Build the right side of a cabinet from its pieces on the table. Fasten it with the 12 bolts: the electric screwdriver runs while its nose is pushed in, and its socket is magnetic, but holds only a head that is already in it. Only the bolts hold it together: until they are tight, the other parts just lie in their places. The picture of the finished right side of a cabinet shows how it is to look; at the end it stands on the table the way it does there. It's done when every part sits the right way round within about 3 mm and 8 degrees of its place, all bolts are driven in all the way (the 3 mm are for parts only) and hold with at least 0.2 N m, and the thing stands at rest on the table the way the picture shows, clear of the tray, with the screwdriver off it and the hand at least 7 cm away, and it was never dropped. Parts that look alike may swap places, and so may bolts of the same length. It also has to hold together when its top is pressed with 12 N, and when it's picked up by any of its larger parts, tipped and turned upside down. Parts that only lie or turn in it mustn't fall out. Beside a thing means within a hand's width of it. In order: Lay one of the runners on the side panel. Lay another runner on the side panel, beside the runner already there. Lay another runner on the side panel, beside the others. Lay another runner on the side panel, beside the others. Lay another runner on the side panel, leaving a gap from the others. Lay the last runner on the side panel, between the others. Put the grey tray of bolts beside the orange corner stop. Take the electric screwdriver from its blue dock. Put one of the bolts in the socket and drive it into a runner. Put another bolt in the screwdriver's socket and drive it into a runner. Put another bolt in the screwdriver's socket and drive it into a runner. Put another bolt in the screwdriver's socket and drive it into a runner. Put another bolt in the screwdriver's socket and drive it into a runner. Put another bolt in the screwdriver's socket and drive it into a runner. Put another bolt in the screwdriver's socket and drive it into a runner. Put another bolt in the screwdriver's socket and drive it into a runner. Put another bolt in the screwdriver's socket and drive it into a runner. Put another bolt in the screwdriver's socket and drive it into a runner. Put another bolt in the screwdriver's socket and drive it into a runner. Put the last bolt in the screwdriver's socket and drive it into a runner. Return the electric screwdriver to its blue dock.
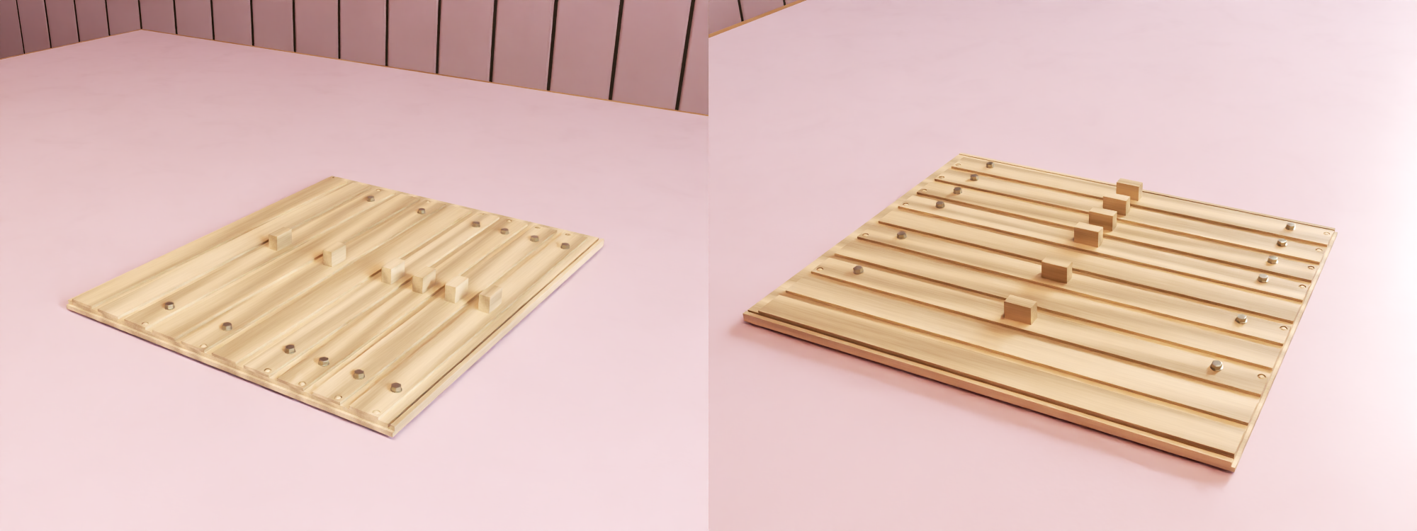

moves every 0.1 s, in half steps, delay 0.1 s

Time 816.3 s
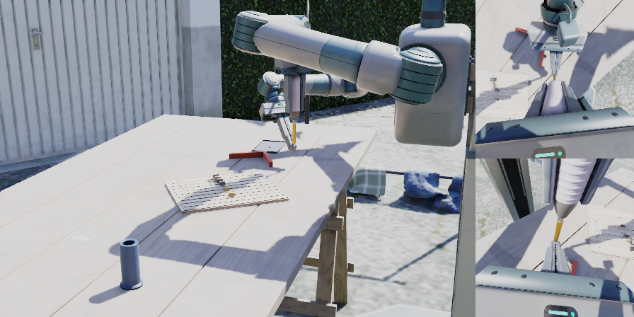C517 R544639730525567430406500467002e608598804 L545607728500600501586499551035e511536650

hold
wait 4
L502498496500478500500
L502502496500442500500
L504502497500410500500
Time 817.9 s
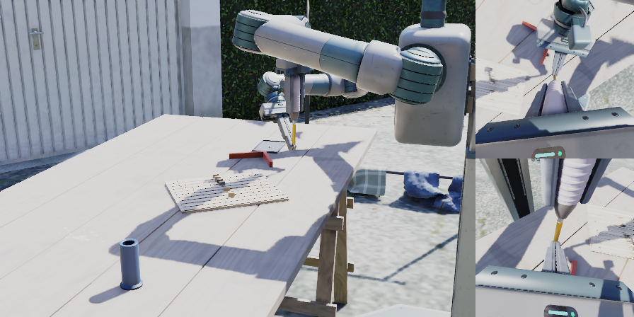C517 R544639730525567430406500467001e608597804 L545608728500600501582500557035e511536650

L502498496500612500500
L501498498500578500500
L501496498500524500500
L501494498500486500500
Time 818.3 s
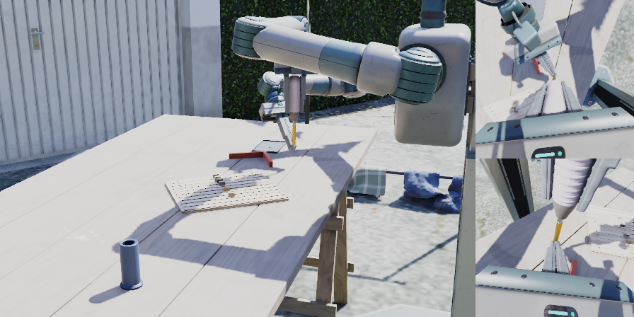C517 R544639730524567430406500467001e608598804 L545608728500600501600500498035e510540650

L501494498500480500500
hold
hold
hold
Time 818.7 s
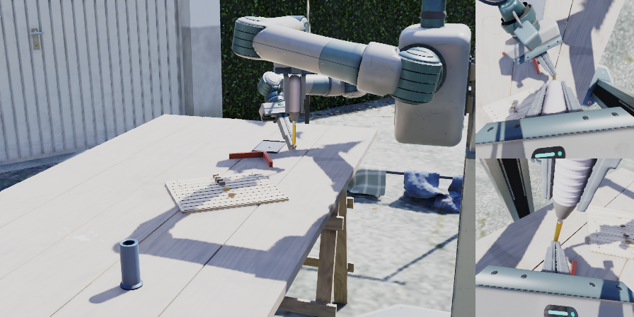C517 R544639730525567430406500467001e608598804 L545608728501600500600499504035e511540650

hold
hold
hold
hold
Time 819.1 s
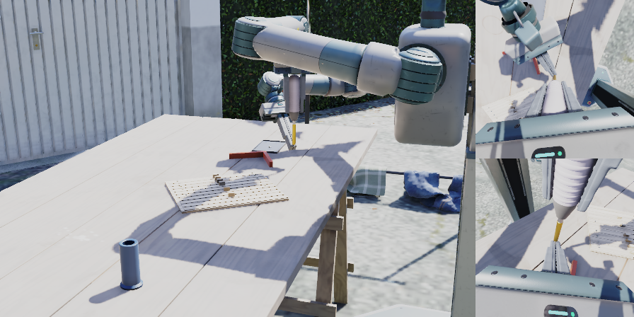C517 R544639730525567430406500467001e608598804 L545608728501600500600499504035e510540650

hold
hold
hold
hold
